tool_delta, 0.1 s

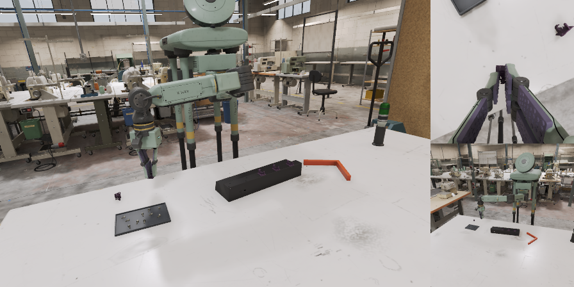R -238 357 746, 0 100 0, -99 0 12, 8. Base. Camera 429, -2 34 94, 100 6 0

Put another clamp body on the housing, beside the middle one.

R500479486500500496497 B500500500
